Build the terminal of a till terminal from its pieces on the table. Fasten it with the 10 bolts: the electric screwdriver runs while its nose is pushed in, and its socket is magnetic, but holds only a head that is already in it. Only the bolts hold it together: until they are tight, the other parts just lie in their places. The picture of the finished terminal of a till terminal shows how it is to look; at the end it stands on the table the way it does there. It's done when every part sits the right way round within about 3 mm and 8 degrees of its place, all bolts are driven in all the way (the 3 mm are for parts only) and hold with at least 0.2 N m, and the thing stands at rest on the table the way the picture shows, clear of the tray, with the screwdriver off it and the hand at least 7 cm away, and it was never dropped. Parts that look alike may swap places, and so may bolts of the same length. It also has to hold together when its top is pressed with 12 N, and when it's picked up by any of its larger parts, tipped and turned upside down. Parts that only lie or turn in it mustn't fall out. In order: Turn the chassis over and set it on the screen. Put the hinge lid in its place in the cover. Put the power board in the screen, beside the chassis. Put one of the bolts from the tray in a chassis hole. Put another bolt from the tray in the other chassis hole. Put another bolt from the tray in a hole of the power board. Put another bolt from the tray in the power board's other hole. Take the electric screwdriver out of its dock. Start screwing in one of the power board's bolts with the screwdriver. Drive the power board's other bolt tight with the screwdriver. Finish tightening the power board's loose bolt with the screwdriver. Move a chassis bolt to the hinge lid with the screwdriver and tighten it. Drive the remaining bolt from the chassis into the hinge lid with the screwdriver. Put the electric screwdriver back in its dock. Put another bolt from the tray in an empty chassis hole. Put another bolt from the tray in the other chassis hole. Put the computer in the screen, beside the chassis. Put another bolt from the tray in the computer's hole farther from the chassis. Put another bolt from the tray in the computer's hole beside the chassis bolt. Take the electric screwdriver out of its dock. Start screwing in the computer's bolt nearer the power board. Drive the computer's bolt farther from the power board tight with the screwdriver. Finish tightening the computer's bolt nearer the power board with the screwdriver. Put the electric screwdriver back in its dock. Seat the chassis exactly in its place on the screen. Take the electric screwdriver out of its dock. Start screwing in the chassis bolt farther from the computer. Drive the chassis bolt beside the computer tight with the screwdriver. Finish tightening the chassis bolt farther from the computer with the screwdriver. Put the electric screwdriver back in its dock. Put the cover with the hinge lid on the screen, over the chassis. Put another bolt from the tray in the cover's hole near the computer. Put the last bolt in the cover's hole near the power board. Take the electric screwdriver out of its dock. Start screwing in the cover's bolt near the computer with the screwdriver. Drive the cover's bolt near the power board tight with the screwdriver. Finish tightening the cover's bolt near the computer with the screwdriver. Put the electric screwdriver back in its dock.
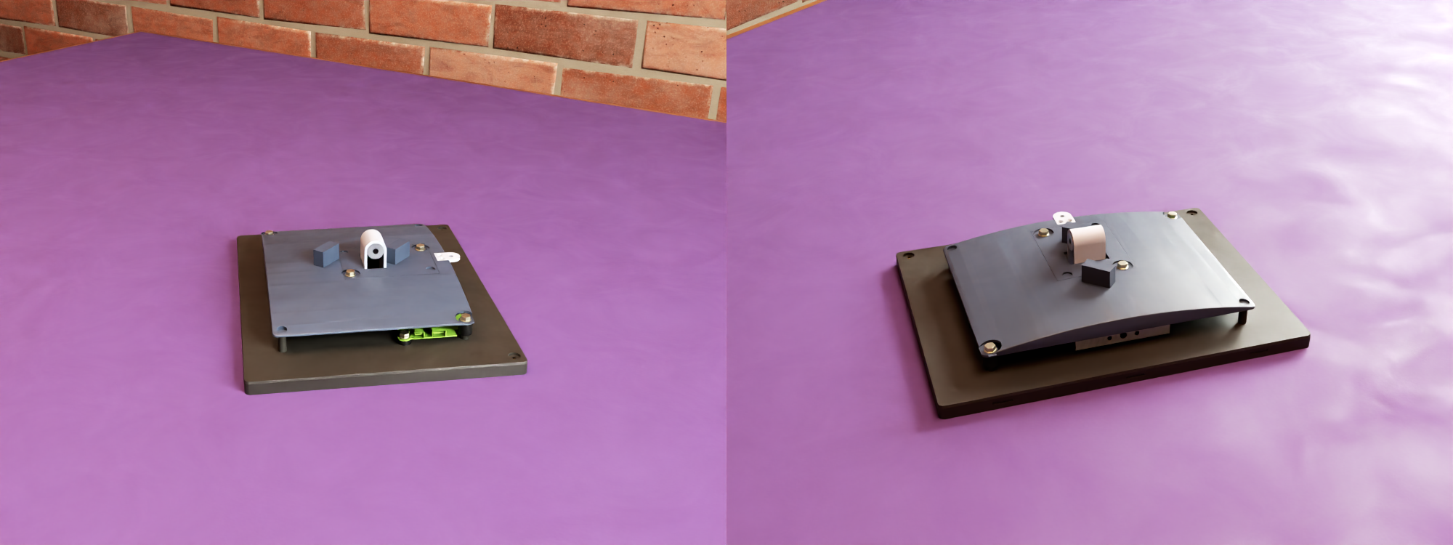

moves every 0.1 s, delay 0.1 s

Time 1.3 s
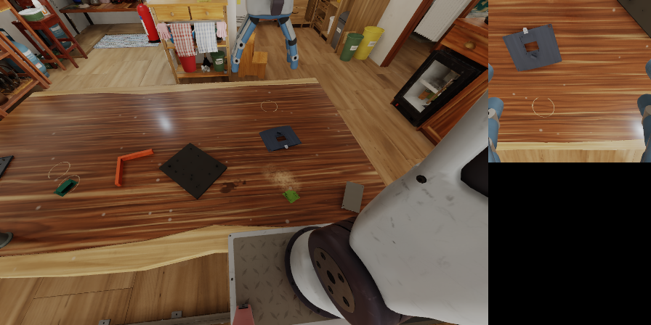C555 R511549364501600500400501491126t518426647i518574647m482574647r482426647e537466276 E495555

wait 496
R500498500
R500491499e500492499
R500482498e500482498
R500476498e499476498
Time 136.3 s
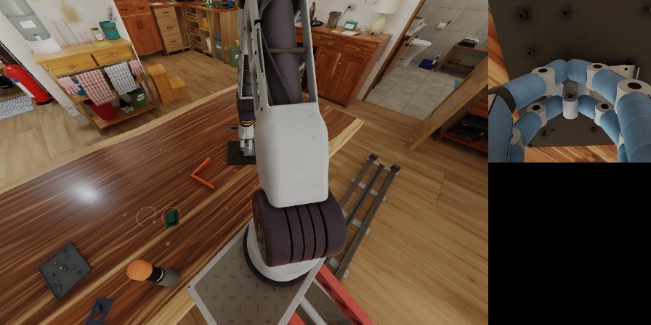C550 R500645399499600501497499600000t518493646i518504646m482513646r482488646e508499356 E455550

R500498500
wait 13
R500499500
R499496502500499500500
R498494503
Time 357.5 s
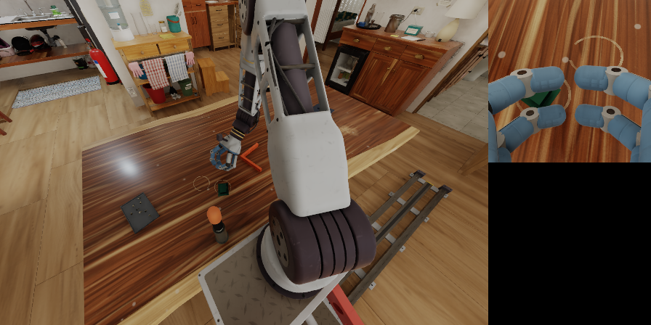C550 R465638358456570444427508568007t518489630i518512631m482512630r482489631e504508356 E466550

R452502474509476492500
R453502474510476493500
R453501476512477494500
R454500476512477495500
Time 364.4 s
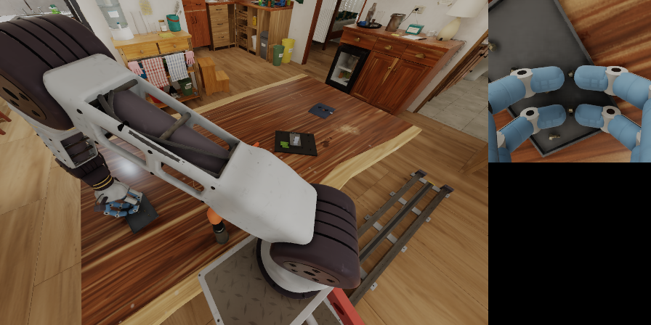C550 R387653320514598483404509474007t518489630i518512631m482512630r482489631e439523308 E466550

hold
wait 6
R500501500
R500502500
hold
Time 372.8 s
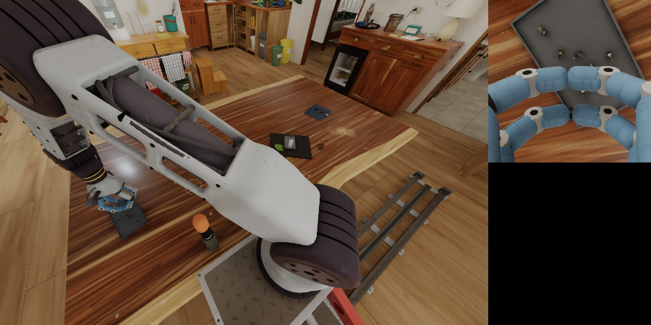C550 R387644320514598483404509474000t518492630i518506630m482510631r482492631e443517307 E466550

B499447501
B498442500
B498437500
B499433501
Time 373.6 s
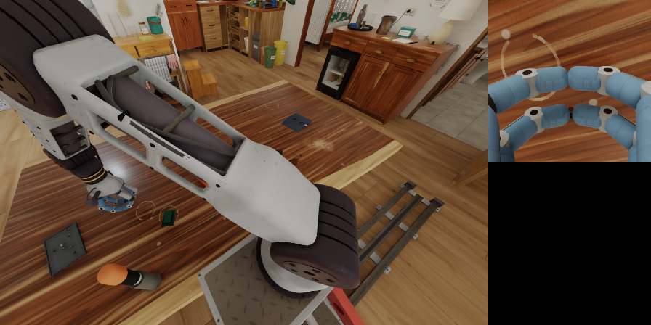C550 R387644320514598483404509474000t518492630i518506630m482510631r482492631e439517305 E466550

B498426501
B498428500
B498430500
B499433501
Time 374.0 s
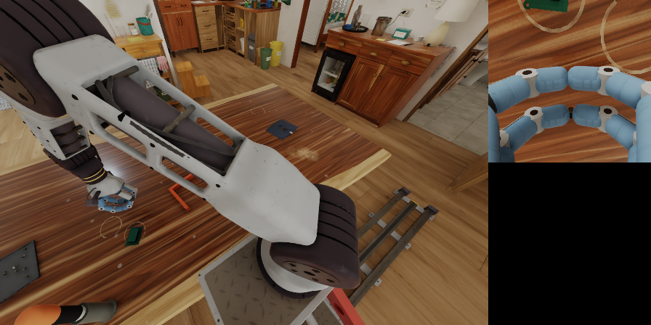C550 R387643320513598483404509474000t518492630i518506630m482510631r482492631e442517307 E466550

B499438501
B498443501
B499448500
B499454500
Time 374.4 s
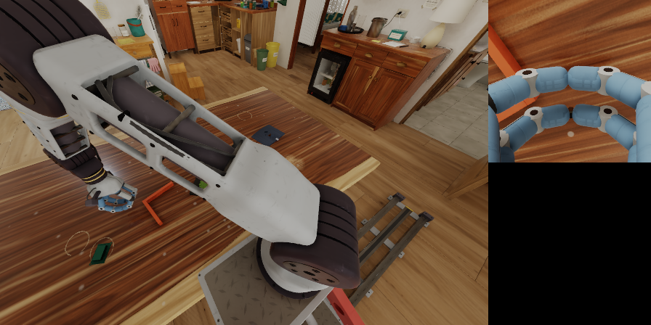C550 R387644320513598483404509474000t518492630i518506630m482510631r482492631e442517307 E466550

B499461500
B499468501
B499476501
B500484500
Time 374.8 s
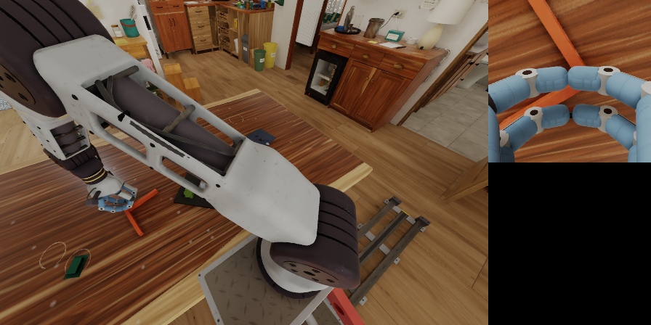C550 R387644320513598483404509474000t518492630i518506630m482510631r482492631e441517306 E466550

B500492500
hold
hold
hold
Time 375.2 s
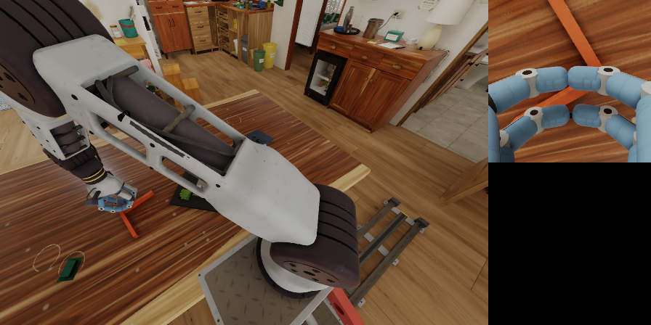C550 R387644320514598483404509474000t518492630i518506630m482510631r482492631e443517307 E466550

hold
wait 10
R500497500
R501491500
R506487502
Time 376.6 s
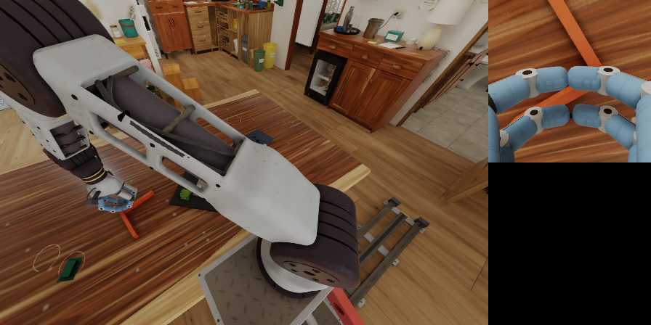C550 R387643320514598483404509474000t518492630i518506630m482510631r482492631e443516307 E466550

R513486505499500499500
R517488507497501497500
R519491507494502495500
R520493508490503492500
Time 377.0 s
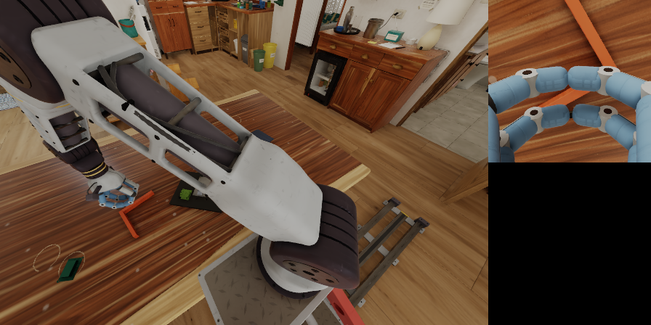C550 R393637322516597480404511474000t518492630i518506630m482510631r482492631e447512309 E466550

R521494510485504490500
R521495511482505489500
R521495512479506490500
R521496513477506491500
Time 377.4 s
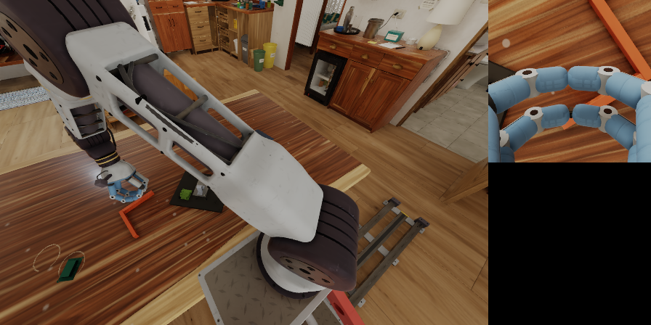C550 R402634325527587459404518477000t518492630i518506630m482510631r482492631e448518320 E466550

R521497513476506493500
R521497513475507496500
R521498514474507498500
R522499515474508500500
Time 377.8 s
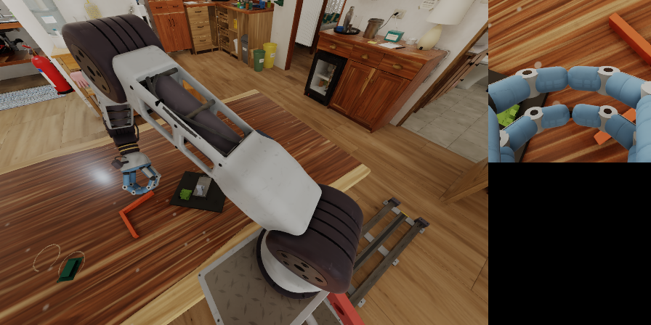C550 R410632329528569433404519479000t518492630i518506630m482509631r482492631e449526331 E466550

R523500514474508501500
R524501514474509503500
R525503514475509505500
R526504513479509506500
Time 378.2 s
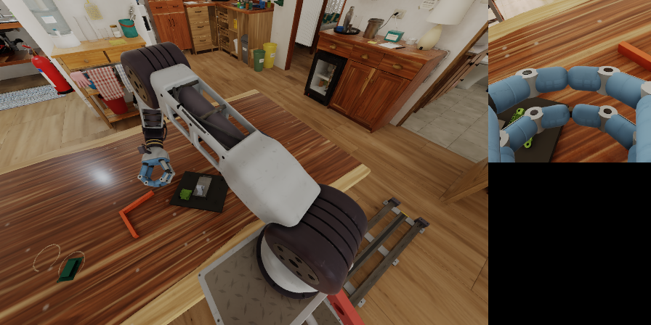C550 R420631335516535408401509486000t518492630i518506630m482509631r482492631e457542348 E466550

R525505511483507506500
R522507509488505504500
R519510507493503502500
R515514505
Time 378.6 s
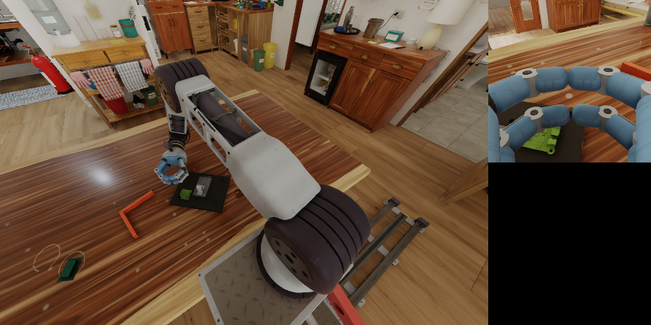C550 R430633339505515401400500495000t518492630i518506630m482509631r482492631e463550357 E466550

R511518503
R506518502
R502515500
R500510500
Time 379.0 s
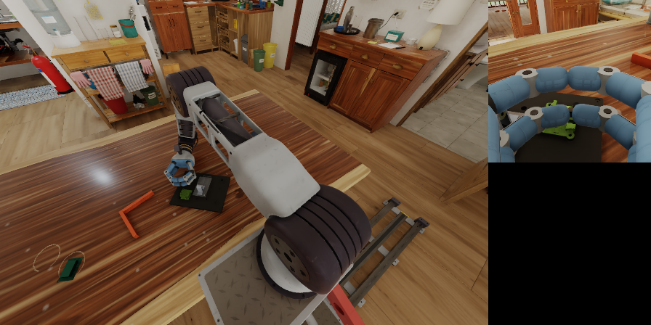C550 R434640341505514401400500495000t518492630i518506630m482509631r482492631e464555359 E466550

R500504500
hold
hold
hold
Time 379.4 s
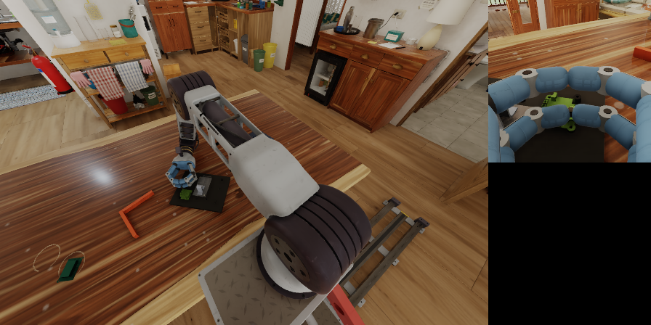C550 R434642341505514401400500495000t518492630i518506630m482509631r482492631e464556359 E466550

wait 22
R500500500502500500500
R500499500506500500500
R500498499508500500500
R500499499508500499500
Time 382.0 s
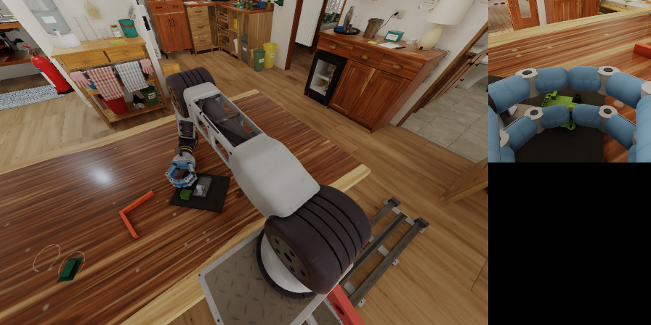C550 R434641341505521402400500495000t518492630i518506630m482509631r482492631e464552358 E466550

R500500500505500499500
hold
hold
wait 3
R500502499
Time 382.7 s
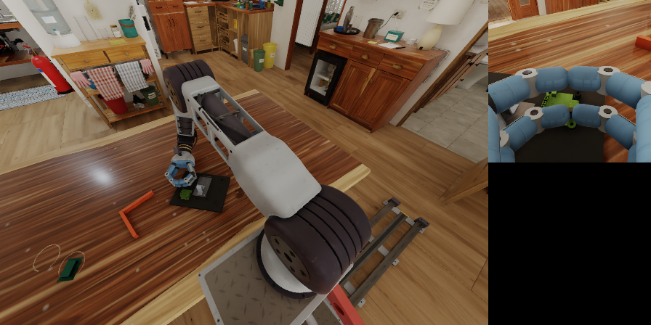C550 R434641341505525403400501495000t518492630i518506630m482509631r482492631e464549357 E466550

R500504499
R500506500
R500506500
R500505500
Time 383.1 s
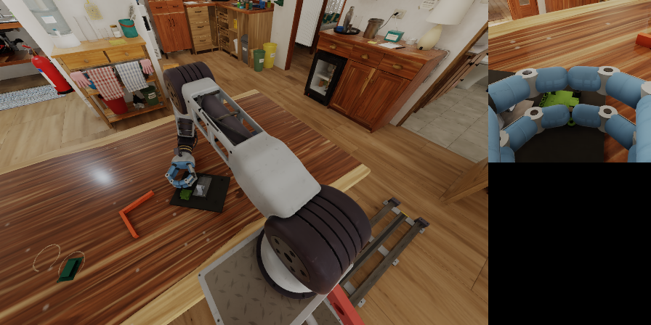C550 R434644340505525403400501495000t518492630i518506630m482509631r482492631e464551358 E466550

hold
hold
hold
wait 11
R500500499501500500500
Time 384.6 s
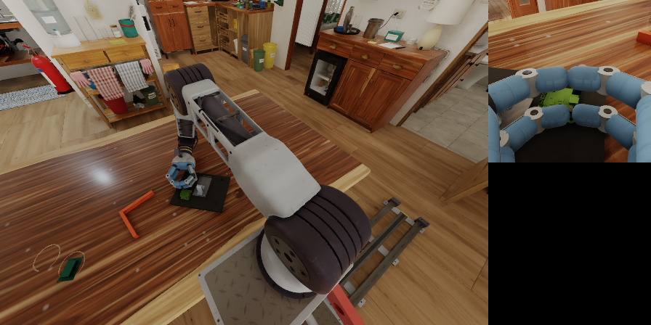C550 R434644340505525403400501495000t518492630i518506630m482509631r482492631e464552358 E466550

hold
R500500499
hold
hold
hold
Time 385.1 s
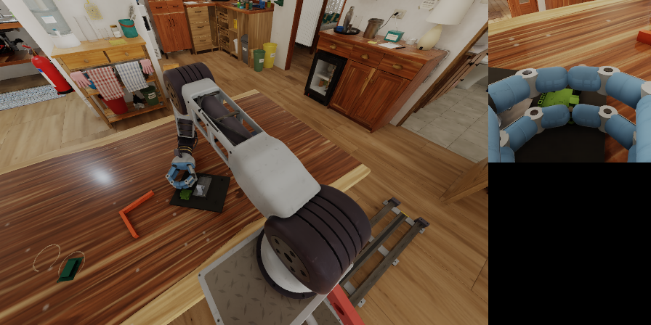C550 R434644340505526403400501495000t518492630i518506630m482509631r482492631e464551357 E466550

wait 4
R500502501
hold
R500501500
hold
hold
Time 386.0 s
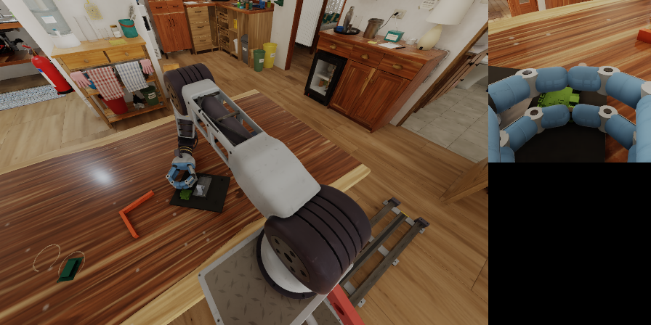C550 R434645340505526403400501495000t518492630i518506630m482509631r482492631e464552358 E466550

hold
hold
hold
hold
hold
R500501500
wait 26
R500501500
R500502500
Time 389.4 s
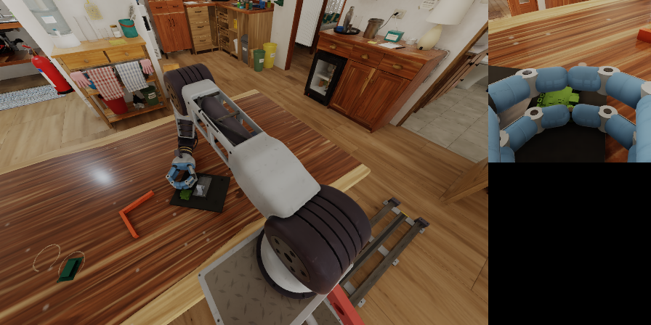C550 R434645340505526403400501495000t518492630i518506630m482509631r482492631e464552358 E466550

hold
hold
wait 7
R500501500
R500502500
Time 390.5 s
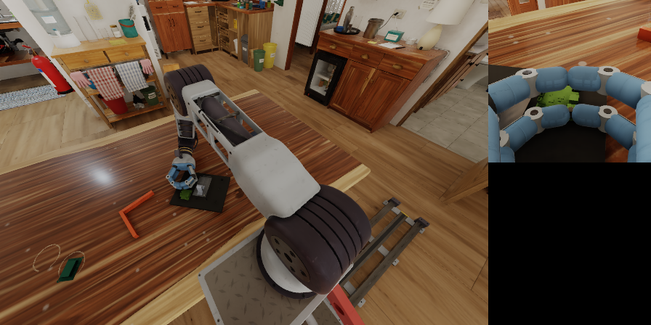C550 R434645340505526403400501495000t518492630i518506630m482509631r482492631e464552358 E466550

hold
hold
hold
hold
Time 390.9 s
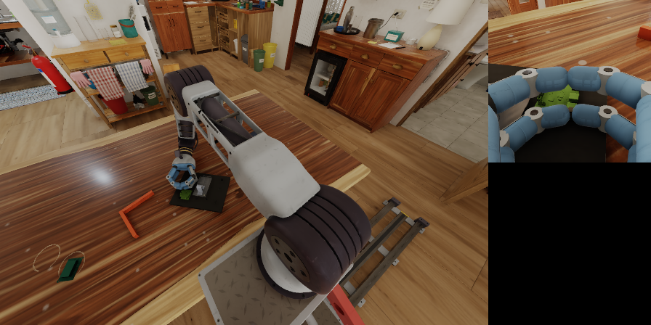C550 R434646340505526403400501495000t518492630i518506630m482509631r482492631e464553358 E466550

hold
hold
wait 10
R500501500
hold
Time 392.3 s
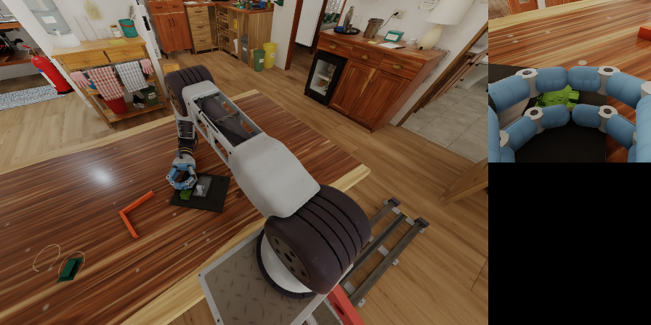C550 R434646340505526403400501495000t518492630i518506630m482509631r482492631e464553358 E466550

hold
hold
hold
hold
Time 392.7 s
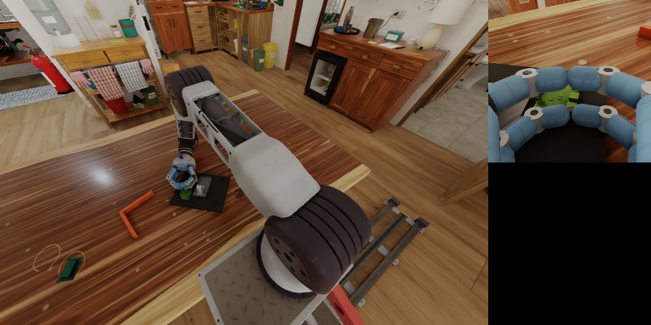C550 R434646340505526403400501495000t518492630i518506630m482509631r482492631e464553358 E466550

hold
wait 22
R500501500
R500502500
hold
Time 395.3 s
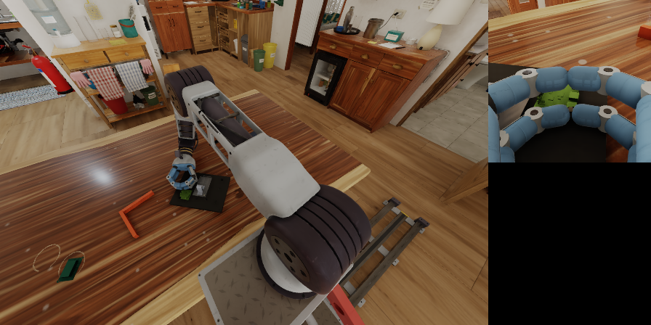C550 R434646340505526403400501495000t518492630i518506630m482509631r482492631e464553358 E466550

hold
hold
hold
hold
